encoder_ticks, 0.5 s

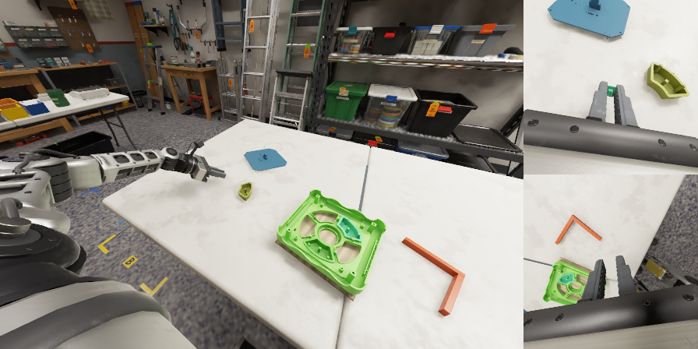R joints 110 64 -85 107 106 -109 106, 390 -299 296, 0 0 -100, -87 -50 0, 17. L joints 40 75 -61 72 142 -35 103, 522 466 47, 69 -41 -60, -52 -85 -1, 12. Torso joints 357. Base. Head 30 38. Camera 115 43 483, 68 39 -61, 50 -87 0
3300,2777,1086,3267,3253,806,3256,17,2497,2902,1358,2863,3664,1655,3222,12,357,0,0,2048,2389,2480

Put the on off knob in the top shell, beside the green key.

3300,2777,1086,3267,3253,806,3256,17,2629,2956,1314,3057,3297,1595,3315,9,357,0,0,2048,2389,2480
